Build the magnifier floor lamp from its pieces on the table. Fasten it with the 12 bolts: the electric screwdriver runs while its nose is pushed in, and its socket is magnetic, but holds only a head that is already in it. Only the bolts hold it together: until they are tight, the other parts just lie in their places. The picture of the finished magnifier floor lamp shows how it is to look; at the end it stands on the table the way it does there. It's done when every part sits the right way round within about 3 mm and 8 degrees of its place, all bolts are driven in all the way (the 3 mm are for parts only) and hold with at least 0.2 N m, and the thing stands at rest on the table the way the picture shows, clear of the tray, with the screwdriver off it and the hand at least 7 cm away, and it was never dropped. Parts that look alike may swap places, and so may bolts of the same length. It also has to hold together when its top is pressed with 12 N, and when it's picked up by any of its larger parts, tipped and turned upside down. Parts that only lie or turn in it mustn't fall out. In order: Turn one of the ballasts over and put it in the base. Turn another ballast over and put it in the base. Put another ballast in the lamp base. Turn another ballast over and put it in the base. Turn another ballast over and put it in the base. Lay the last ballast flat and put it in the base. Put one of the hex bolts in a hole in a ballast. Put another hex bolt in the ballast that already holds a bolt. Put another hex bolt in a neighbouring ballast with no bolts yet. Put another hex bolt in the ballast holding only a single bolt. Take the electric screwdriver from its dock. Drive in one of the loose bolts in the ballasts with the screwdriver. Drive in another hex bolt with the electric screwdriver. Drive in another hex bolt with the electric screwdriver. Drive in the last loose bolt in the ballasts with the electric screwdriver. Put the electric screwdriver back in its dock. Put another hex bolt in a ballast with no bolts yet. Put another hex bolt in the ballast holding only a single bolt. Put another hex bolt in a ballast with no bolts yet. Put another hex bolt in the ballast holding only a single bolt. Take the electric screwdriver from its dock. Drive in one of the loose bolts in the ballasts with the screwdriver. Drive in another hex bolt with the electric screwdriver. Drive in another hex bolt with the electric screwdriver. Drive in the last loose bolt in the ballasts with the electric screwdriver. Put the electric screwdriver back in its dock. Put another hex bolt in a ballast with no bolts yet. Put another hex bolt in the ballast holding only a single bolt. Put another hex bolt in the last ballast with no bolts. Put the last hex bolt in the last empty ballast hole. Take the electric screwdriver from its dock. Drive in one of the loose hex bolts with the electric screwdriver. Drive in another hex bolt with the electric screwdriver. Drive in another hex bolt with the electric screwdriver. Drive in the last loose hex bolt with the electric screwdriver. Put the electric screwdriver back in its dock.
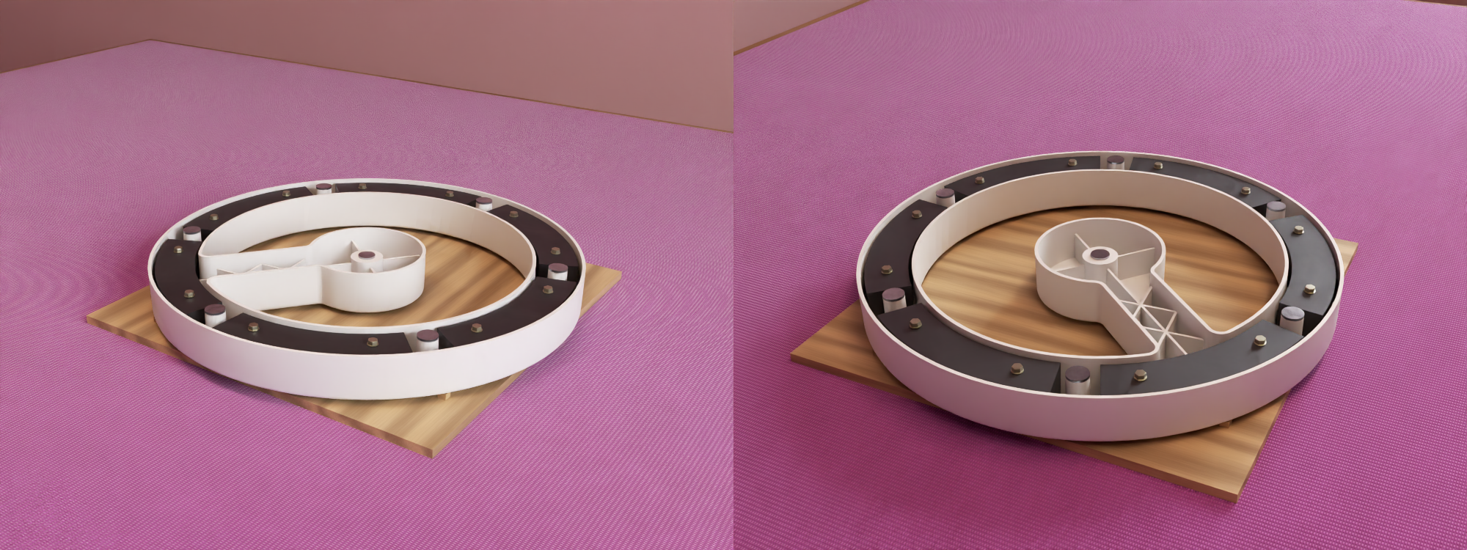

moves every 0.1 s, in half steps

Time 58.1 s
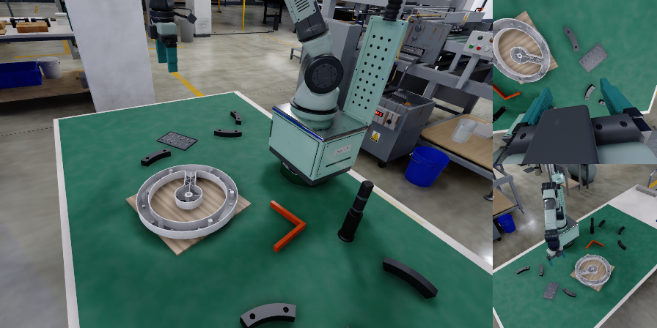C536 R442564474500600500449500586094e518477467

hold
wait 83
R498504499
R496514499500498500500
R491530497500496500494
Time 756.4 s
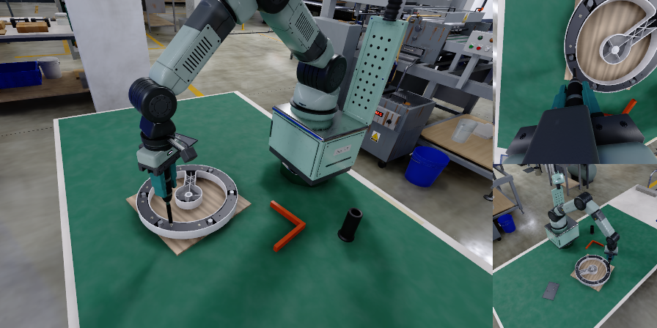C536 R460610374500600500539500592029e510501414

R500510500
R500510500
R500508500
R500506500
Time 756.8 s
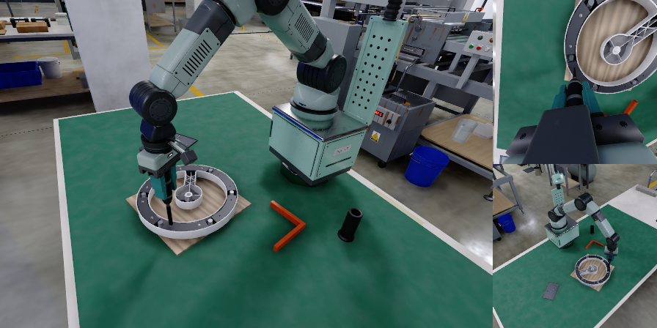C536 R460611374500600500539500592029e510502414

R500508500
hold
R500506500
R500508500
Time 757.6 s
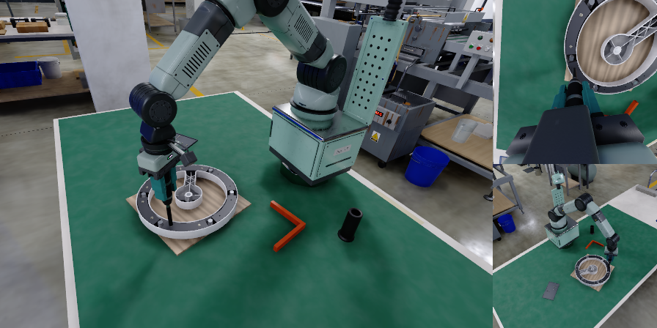C536 R459612373500600500539500592029e510503413

hold
hold
R502506501
hold
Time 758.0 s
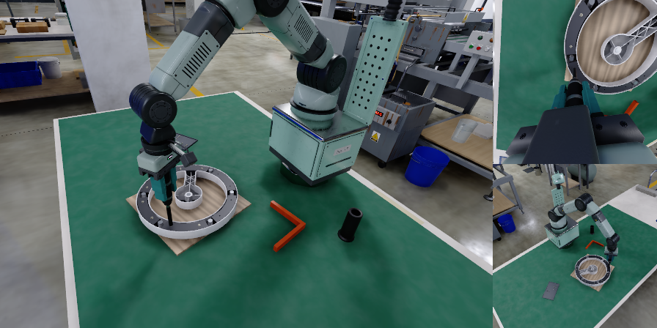C536 R460612373500600500539500592029e510503413

hold
R499506502
hold
hold
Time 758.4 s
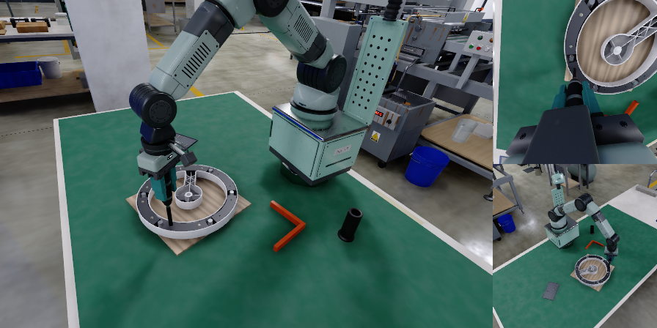C536 R459612373500600500539500592029e509503413

hold
R502506501
hold
hold
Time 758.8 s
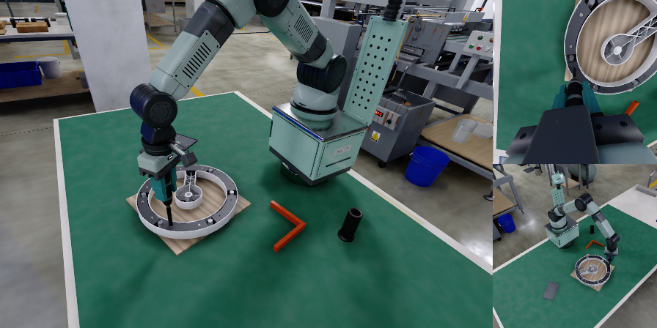C536 R460612373500600500539500592029e510503413

hold
R499506502
hold
hold
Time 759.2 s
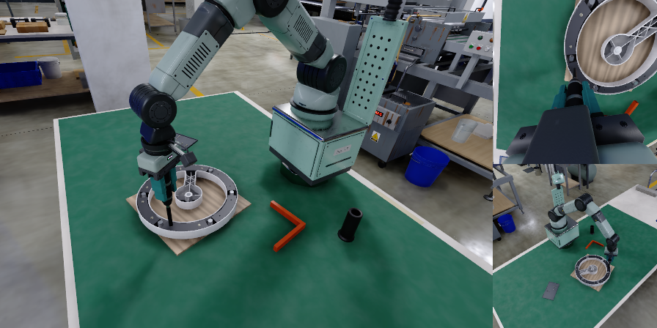C536 R459612373500600500539500592029e509503413

hold
hold
R500506500
hold
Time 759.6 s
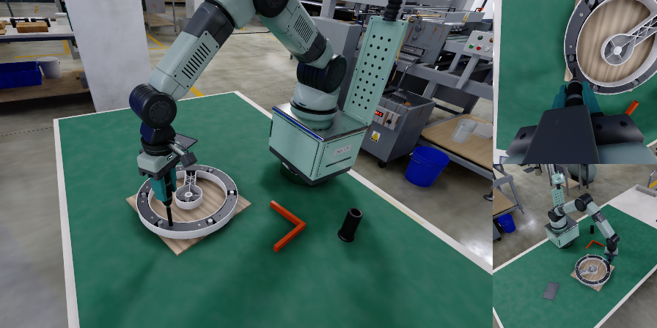C536 R459613373500600500539500592029e509503413

hold
hold
hold
hold
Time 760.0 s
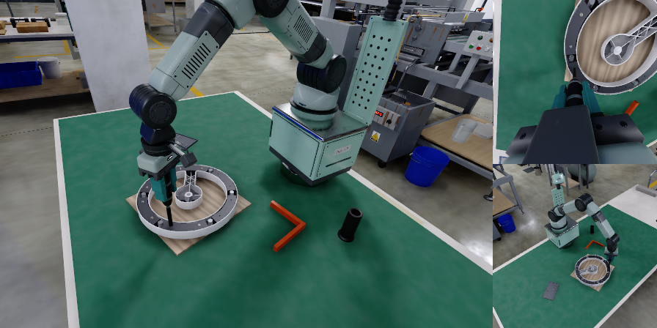C536 R459613373500600500539500592029e509503413

hold
hold
R502508501
hold
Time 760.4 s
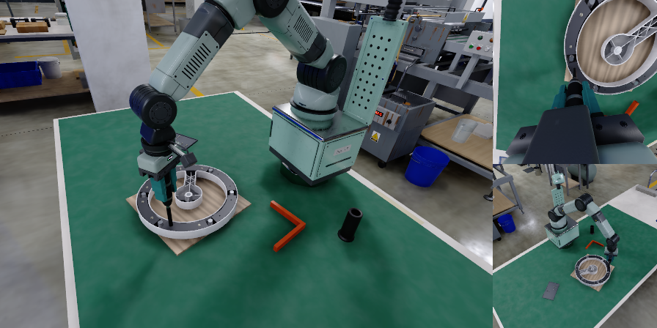C536 R459613373500600500539500592029e509503413

hold
hold
hold
hold
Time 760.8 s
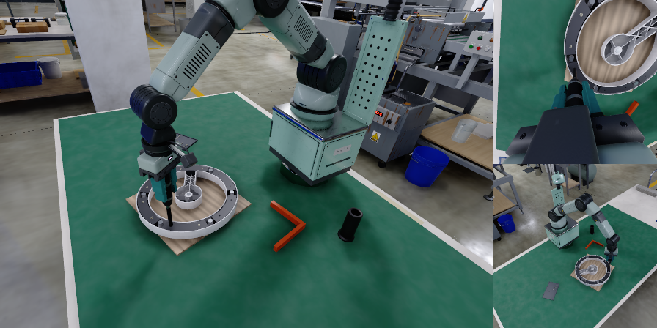C536 R460613373500600500539500592029e509503413

R502508501
hold
hold
hold
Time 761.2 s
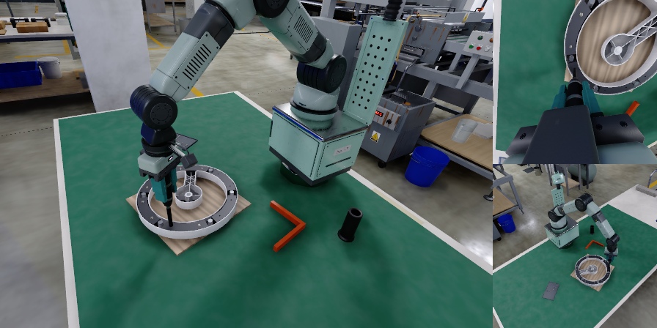C536 R460613373500600500539500592029e509503413

hold
hold
R502508501
hold
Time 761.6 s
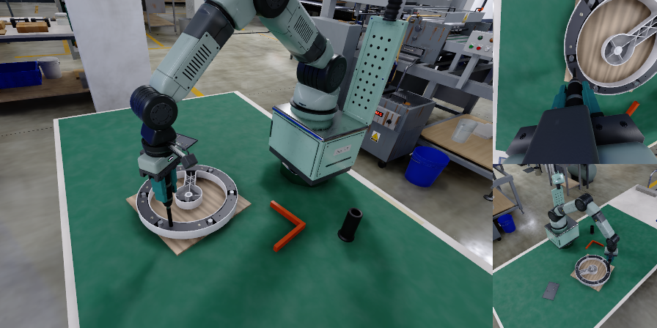C536 R460613373500600500539500592029e509503413

hold
hold
R501508503
hold
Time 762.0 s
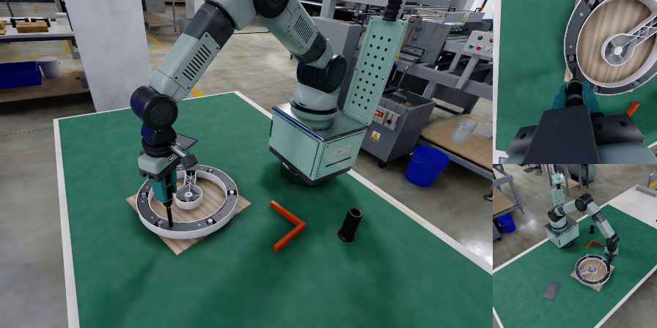C536 R460613373500600500539500592029e509503413

hold
R500506500
hold
hold
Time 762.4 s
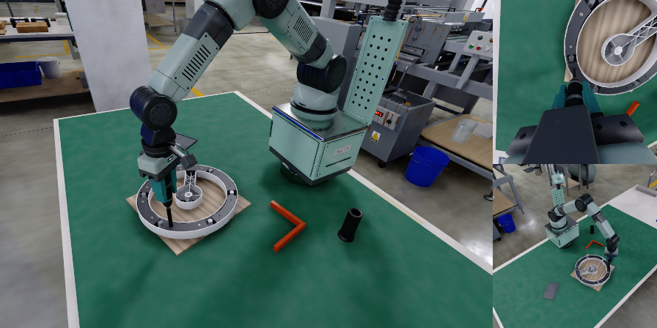C536 R459614373500600500539500592029e509504413

R502508501
hold
hold
hold
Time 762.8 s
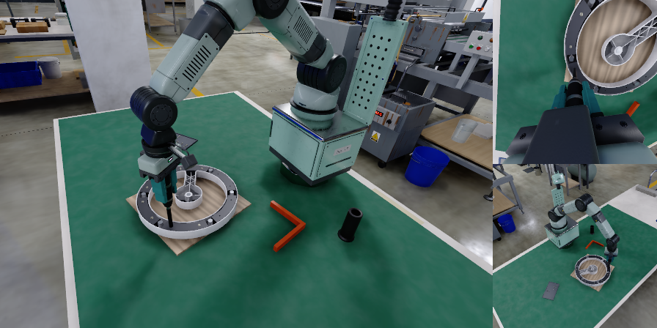C536 R460614373500600500539500592029e509504413

hold
R499508502
hold
hold
